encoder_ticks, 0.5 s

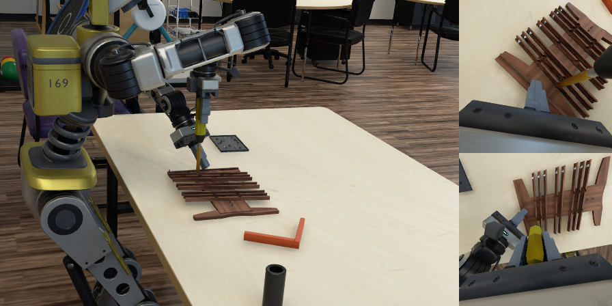R joints 109 6 -105 105 -74 73 94, 336 39 946, 0 -1 -100, 0 -100 1, 31. L joints 49 54 -85 123 -137 40 17, 367 75 789, 32 -56 -77, -87 -50 0, 0. Torso joints 386. Base. Camera -263 -1587 1481, 37 86 -34, 93 -37 7
3292,2122,852,3242,1202,2883,3114,31,2602,2662,1077,3444,485,2507,2241,0,386,0,0,2048

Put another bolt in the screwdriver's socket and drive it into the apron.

3320,2127,886,3229,1241,2920,3099,21,2629,2678,1078,3458,523,2521,2213,14,386,0,0,2048
